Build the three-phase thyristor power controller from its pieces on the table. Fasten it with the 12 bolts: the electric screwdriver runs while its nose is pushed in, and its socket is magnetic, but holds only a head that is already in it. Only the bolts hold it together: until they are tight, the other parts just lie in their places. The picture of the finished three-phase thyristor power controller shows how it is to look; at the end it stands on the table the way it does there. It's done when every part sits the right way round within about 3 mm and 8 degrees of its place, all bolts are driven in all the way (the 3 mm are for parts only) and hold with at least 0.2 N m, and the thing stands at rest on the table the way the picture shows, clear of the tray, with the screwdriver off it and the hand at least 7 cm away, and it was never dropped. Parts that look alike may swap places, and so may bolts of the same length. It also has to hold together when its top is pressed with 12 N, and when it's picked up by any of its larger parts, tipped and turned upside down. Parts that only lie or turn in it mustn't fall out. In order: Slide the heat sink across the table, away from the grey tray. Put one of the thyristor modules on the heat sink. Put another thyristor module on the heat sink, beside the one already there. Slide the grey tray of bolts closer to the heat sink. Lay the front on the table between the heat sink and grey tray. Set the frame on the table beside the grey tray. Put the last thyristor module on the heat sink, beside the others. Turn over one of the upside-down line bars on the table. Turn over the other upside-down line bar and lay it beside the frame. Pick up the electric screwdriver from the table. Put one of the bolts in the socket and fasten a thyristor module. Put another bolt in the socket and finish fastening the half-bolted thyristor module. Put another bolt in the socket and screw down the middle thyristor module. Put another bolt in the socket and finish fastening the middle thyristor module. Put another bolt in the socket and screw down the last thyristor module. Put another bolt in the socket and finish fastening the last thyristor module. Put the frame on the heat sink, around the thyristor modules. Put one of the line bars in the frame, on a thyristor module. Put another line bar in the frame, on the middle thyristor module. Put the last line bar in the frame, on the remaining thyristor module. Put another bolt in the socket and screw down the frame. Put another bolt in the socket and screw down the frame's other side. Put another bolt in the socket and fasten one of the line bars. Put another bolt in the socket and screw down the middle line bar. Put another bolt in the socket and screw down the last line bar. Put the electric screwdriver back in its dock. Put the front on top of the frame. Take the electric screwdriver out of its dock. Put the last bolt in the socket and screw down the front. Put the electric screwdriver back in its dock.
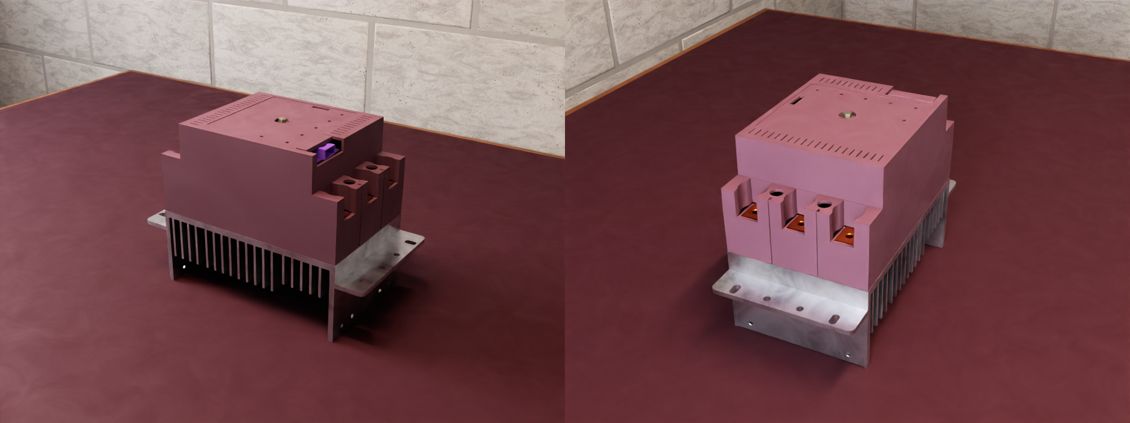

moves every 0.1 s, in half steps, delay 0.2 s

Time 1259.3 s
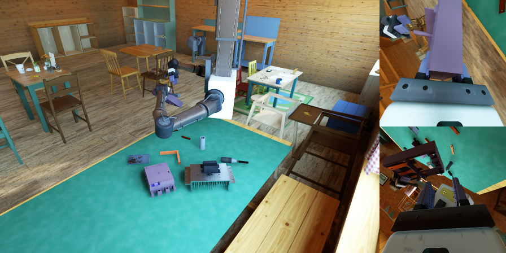C532 R466673699506565424550564558041e529672773 L455670626500558581463576446042e464666511

L496512392487466479500
L496506392485464480500
L494504394485464480500
L493502393487462481500
L493504390488460483500
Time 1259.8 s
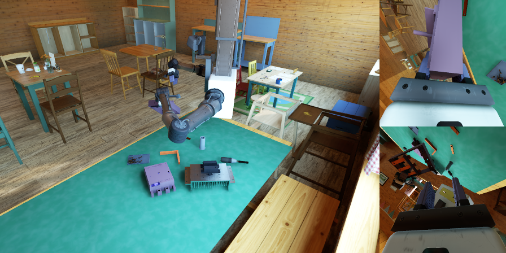C532 R466673699506565424550564558041e530671773 L454672595489573568501568427042e485659491

L494506391490460484500
L496508392490460487500
L496508392490460487500
L495506390490460487500
L497504388492460488500
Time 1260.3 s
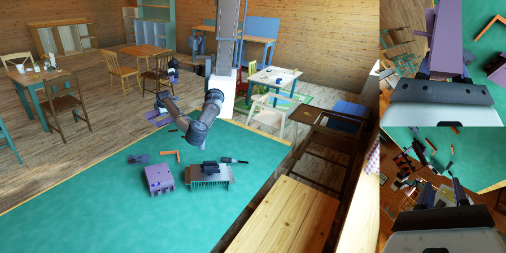C532 R466673699506565424550564558041e530671773 L453674567478582553536557426042e508655480

L495504390492458491500
L495504390492458494500e572492492
L494504388494458495500
L494504388494458495500
L494504388494456495500
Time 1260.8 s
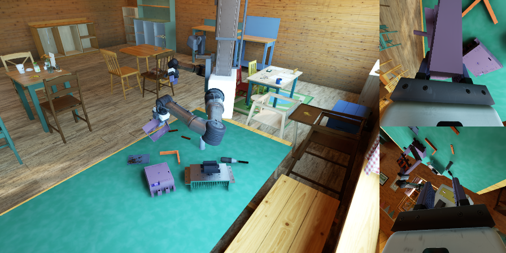C532 R466672699506565424550564558041e530671773 L452675539470589535566546440042e529652476

L493504390494456498500
L494506391496456499500
L497508391496458502500
L497508388495458503500
L497508388496458505500e533496504
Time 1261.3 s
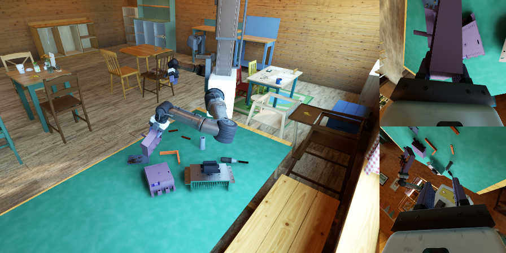C532 R466673699506565424550564558041e530671773 L450678510463591517585541468042e543649476

L497506391498458506500
L497506391496456507500
L496508392496458507500
L497510388498458509500e512502502
L496508385498458512500
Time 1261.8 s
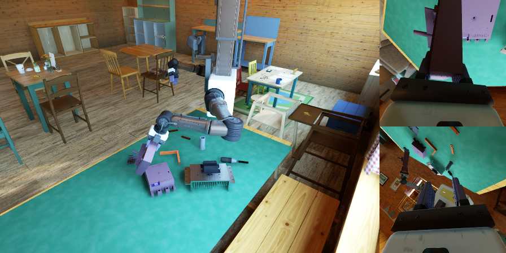C532 R466673699506565424550564558041e530671773 L449680482456590497590544501042e550647477

L496508385497458513500
L495508387497458516500
L495510387497460516500e494508498
L495510390499460517500
L494510391497460519500
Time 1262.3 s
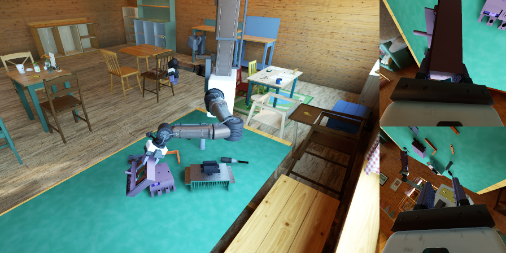C532 R466673699506565424550564558041e530671773 L448684453452585478578553532042e551647477

L496510392497462519500
L497508394498464522500e478516498
L500510393498464524500
L498510392498464524500
L498506389498464524500
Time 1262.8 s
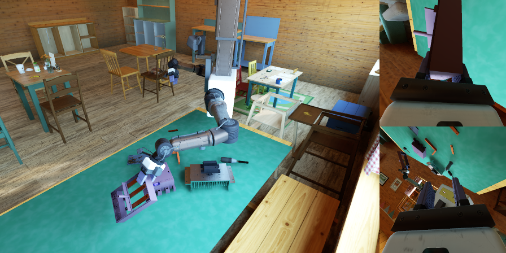C532 R466673699506565424550564558041e530671773 L447688424449576460553564555042e546649476

L494512391497464526500
L496514395495466527500
L497514412498472524500
L499510432497480519500
L499504460497488510500
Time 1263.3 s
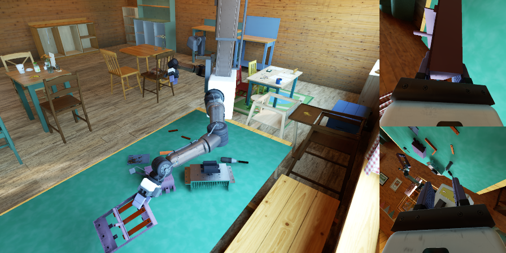C532 R466673699506565424550564558041e529672773 L447692397450565443519573566042e534654476

hold
hold
L496496499496500505500
L497496497
L497496497495500503500
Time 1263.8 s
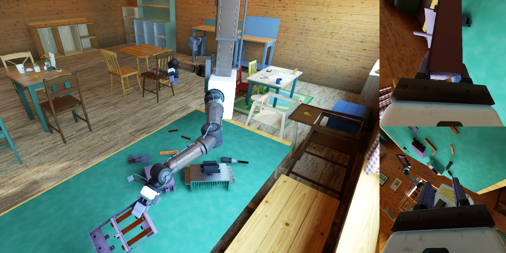C532 R466673699506565424550564558041e529672773 L447693390451562439510574567042e527656476

L500496497
hold
L500496497496500505500
hold
R498502499 L500498497
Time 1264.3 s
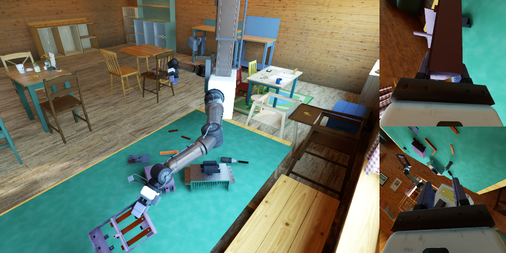C532 R466673699506565424550564558041e529672773 L447693390450561438509575566042e527656476

R498512499 L500506497e500514500
R498528499 L500522497e500530500
R501544498 L500538497e500546500
R501552498 L500548497e500554500
R500558497e504546501 L500554497e500560500
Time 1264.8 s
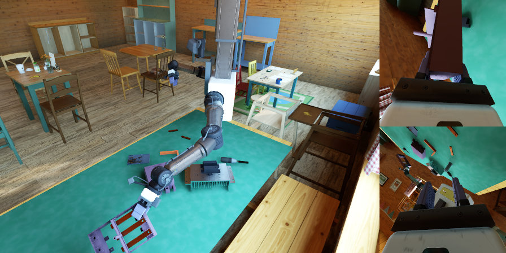C532 R466677700506565424550564558041e529676773 L447697390450560438508575566042e527659476

R498556499e503548500 L500552497e500558500
R498548499e501546498 L498544499e500548500
R498534499 L498528499e500534500
R498516499 L498512499
hold
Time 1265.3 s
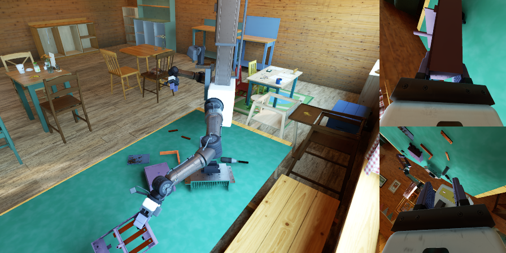C532 R466690699506565424550564558041e530688773 L447711390450560438508575565042e527673476

hold
hold
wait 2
L499496494
L495496481
L491498467
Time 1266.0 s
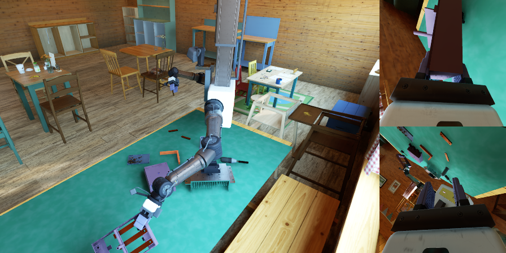C532 R466692700506565424550564558041e529691773 L447712390450560438508575565042e528675476

L485498462
L485498464
L491496477496500502500
hold
hold
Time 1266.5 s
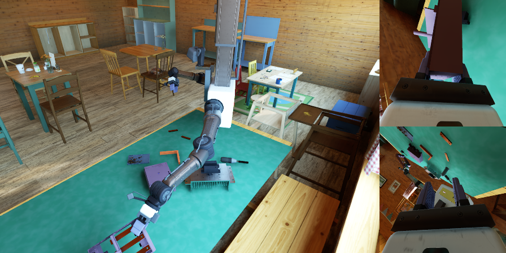C532 R466692699506565424550564558041e529691773 L445713383449560438508575566042e516677478

hold
hold
hold
hold
hold
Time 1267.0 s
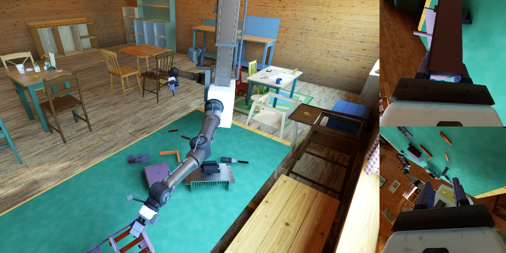C532 R466692700506565424550564558041e529691773 L445713382450560438509575565042e513677478

L500496497
hold
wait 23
L498500496
L502516491499498502500
L505530488497496500500
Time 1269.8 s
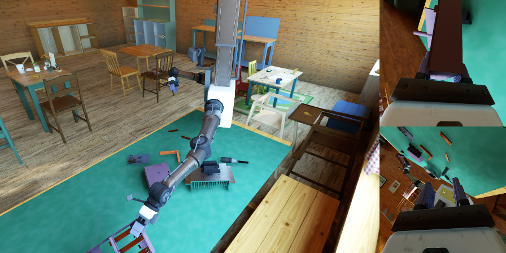C532 R466692700506565424550564558041e529691773 L445713382449560438509575565042e514677478

L503530490497496500500
L499522494
L498514496
L498512496
L501512498
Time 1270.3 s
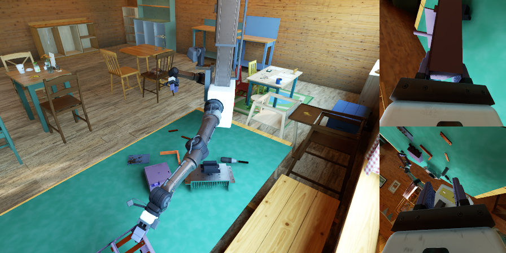C532 R466692700506565424550564558041e529691773 L445720381451560437508575565041e509679480

L503512503
L502510507
L502508510
L503506513
L506506515
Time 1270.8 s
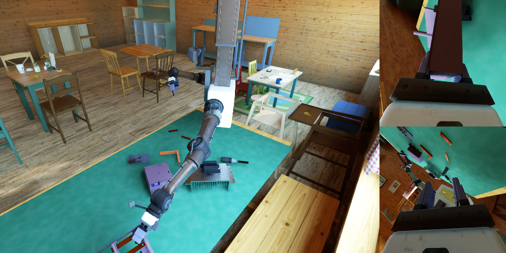C532 R466692699506565424550564558041e529690773 L446722381449557435506577563042e512679479

R502500501 L507504519
L509502520
L507502519
L509504518
L507504519
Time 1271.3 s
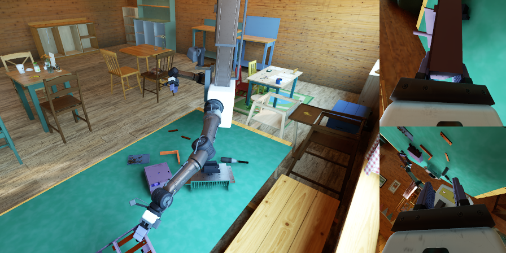C532 R466692699506565424550564558041e529691773 L446722384450556434505578562042e517678478

L508502522
L509502523
L509502523
L509502523
L509502523
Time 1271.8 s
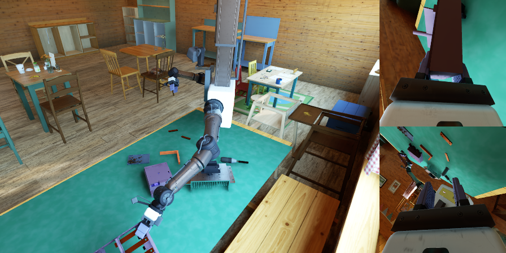C532 R466692699506565424550564558041e530691773 L448722387450557434506578563042e523676477

L511502525e525500498
Re500498500 L511504527
L513504529e525496498
Re504490501 L513502529
L513506529e527504499
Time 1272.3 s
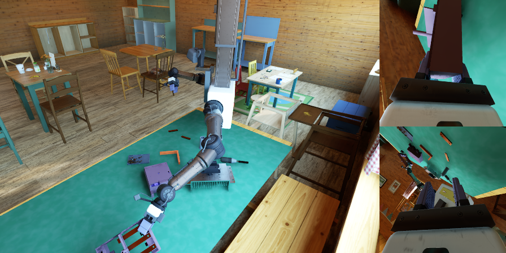C532 R466692699507565424550564558041e529692773 L450722391450556434506578562042e530673476

Re503490503 L514502530
L514506530e527504499
Re503490500 L513502531
L510506529e521498499
L510502529
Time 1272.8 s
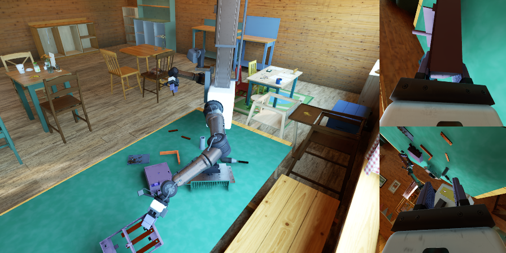C532 R466692699506565424550564558041e529691773 L453722397450556434505578563043e537671476

L511506527
L514502530
L514504530
L513502529e520496501
Re503494500 L511498522
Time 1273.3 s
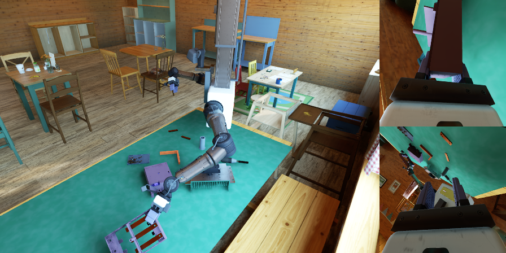C532 R466692699506565424550564558041e529691773 L455722403450557435506577563042e543671476

L507490516e513494500
L504480508
L499468502
L498440496
L498422493e512488502
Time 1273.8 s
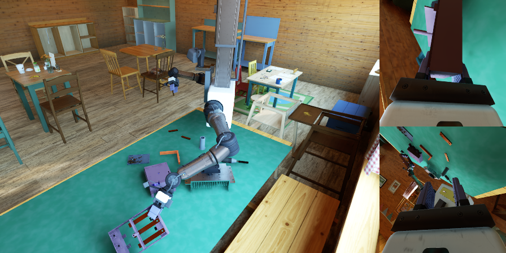C532 R466692699506565424550564558041e529691773 L457720408451560437508575565042e548669477

L497426495
L497444497
L500468497
hold
L500494497
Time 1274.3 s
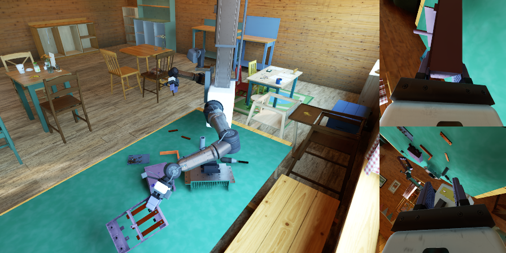C532 R466692699506565424550564558041e529691773 L457705408452561437508575566042e550666477

hold
L498494499
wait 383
L494492485496502499500
L487488466494506492500
L476484444493512486500
L465484427491518480500
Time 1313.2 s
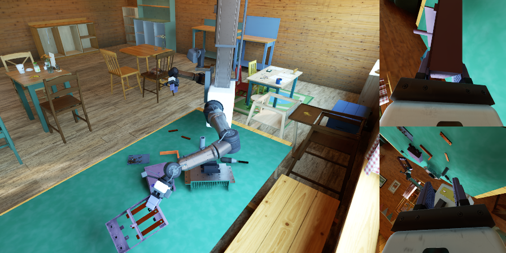C532 R466692700506565424550564558041e529691773 L457704407452561437509575565042e549665477

L464496424490524481500
L473514429492524485500
L487528437492522491500
L500534450492518494500
L508530462491512498500
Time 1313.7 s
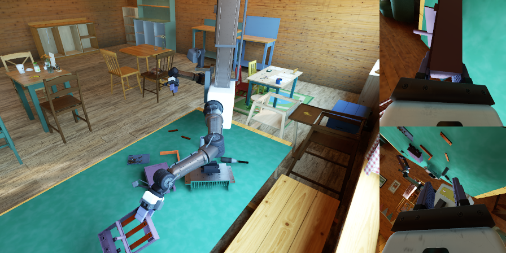C532 R466692699506565424550564558041e529691773 L450703392452566443531574559042e528672476

L509516476
hold
hold
L497494497
hold
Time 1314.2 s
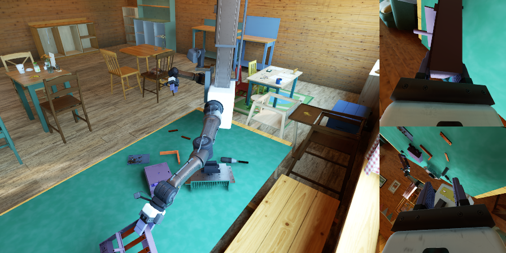C532 R466692700506565424550564558041e529691773 L451711383449566446541575552042e517677478

hold
hold
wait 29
L498498499497502503500
L500506503501506506500
L502512504502508507500
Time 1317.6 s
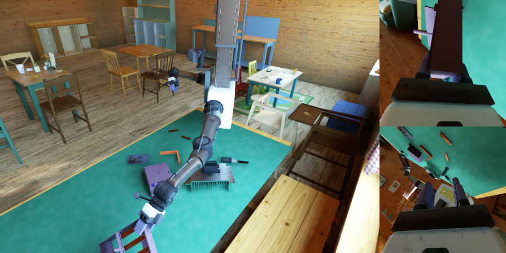C532 R466692700506565424550564558041e529691773 L450711383449566446541575552042e516677478

L503516503
L501516498
L500514497
L497512497
L500508500
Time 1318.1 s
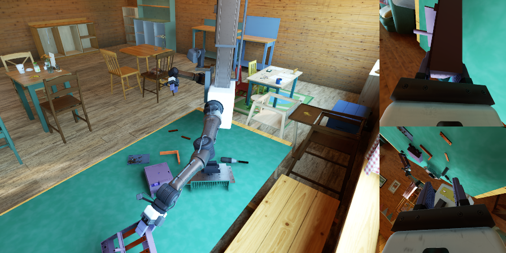C532 R466692700506565424550564558041e529691773 L451715384445566449542575552042e518678477

L503508503
L506506505
L508502509
L509500510
L511498512
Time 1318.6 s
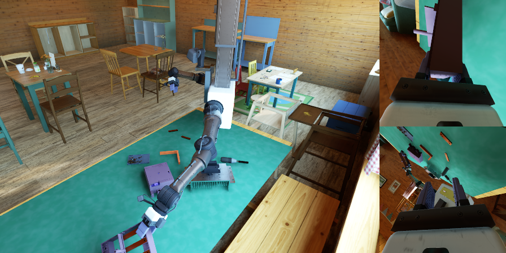C532 R466692699506565424550564558041e529691773 L451718384443564448540577550042e521677477

L511500512504500498500
L511500512
L511500512
L513498513
L514498514
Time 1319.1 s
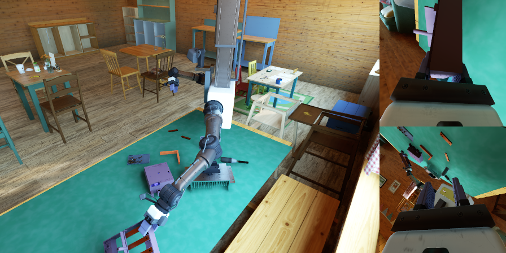C532 R466692699506565424550564558041e529691773 L453718387444564448540576550042e527675476

L514500514
L513500513
L513500513
L514500514
L516500516
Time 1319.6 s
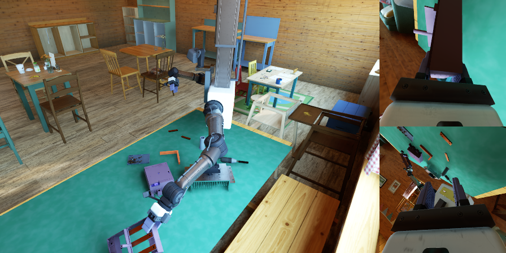C532 R466692699506565424550564558041e529691773 L456718390444564448540576550042e533671476

L517498517
L517498517
L517500517
L517502520
L517502520
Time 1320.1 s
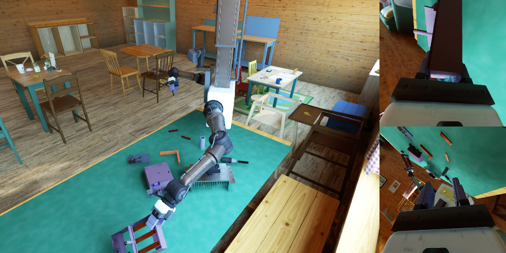C532 R466692699506565424550564558041e529691773 L459718394444564448540576550042e540667476

L519500518
L522500518
L523500519
L523500519
L522500521
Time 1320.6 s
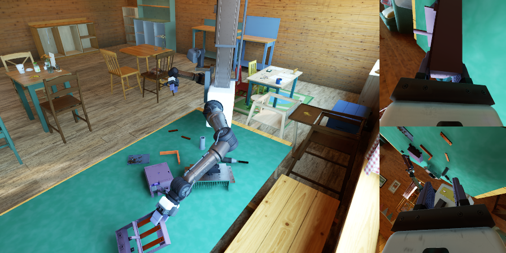C532 R466692699506565424550564558041e529691773 L464718399442563448539577550042e545662477

L523500522
L523500522
L523500522
L522500521
L521500522
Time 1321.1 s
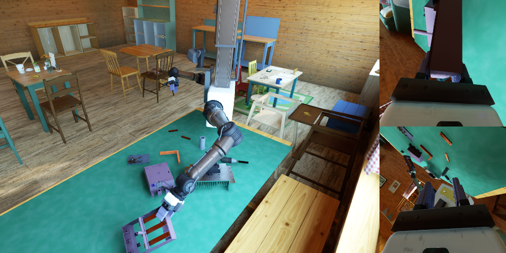C532 R466692699506565424550564558041e529691773 L469718404443564449540576551042e550655479

L522500524
L522500526
L525500529
L523500529e517480511
L523500529
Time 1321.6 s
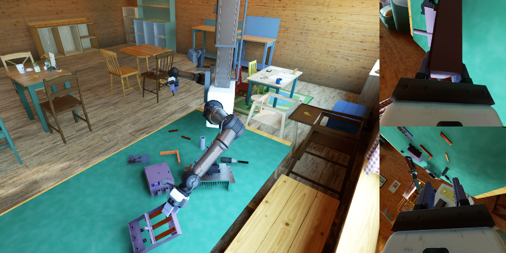C532 R466692699506565424550564558041e529691773 L475718410444564448540576551042e551646482

L523502532
L526502535
L526502532
L524500530
L525500529
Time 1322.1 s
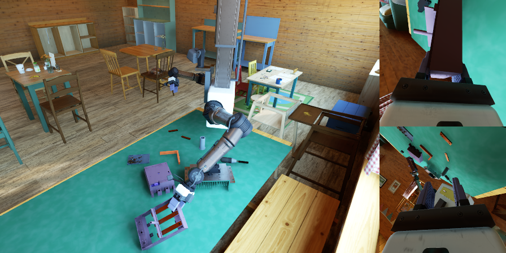C532 R466692699506565424550564558041e529691773 L481718417444564448540576551042e563647485

L527500530
L530500530
L528500529
L528500529
L525500529
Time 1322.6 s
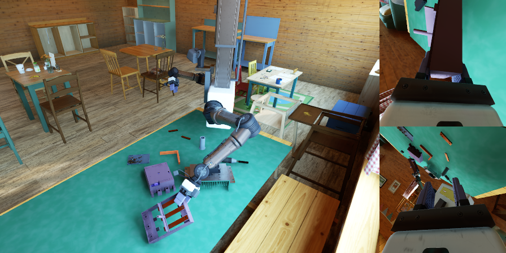C532 R466692699506565424550564558041e529692773 L488718424444564448540576551042e574649488

L522496526
L516488518
L506476508
L498460496
L496436492e473430520
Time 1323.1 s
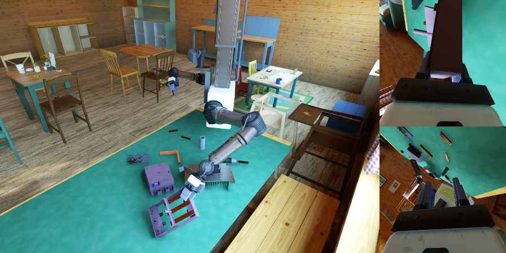C532 R466692700506565424550564558041e529692773 L494717431444565449541575552042e581648492

L499420494e462406531
L501426496e453406534
L500446497e445422532
L500470497e463458519
L500486497e493490505
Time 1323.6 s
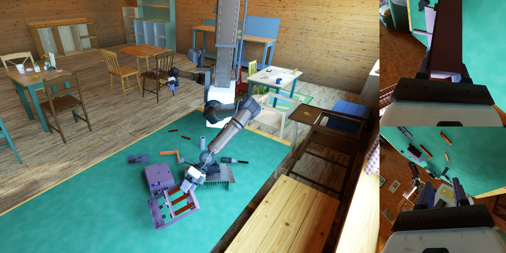C532 R466692699506565424550564558041e529691773 L494704431445566449542575552042e570626499

Le511506499
Le515510497
Le514510499
Le513508497
Le513508497
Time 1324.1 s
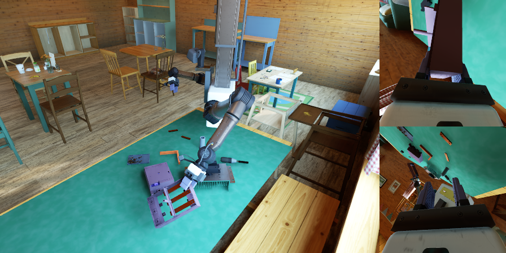C532 R466692699506565424550564558041e529691773 L494699430445566449542575552042e564619501

Le514510499
Le514510499
Le513508497
Le513508497
Le513510497
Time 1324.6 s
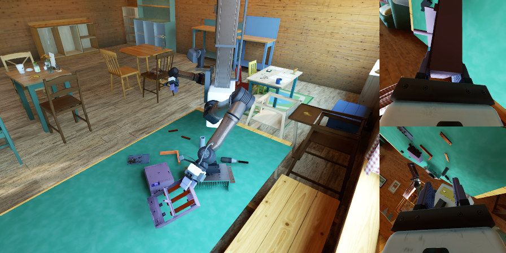C532 R466692699506565424550564558041e529691773 L494699430445566449542575552042e564619501

Le513510497
Le513508497
Le514508499
Le513510497
Le513510497
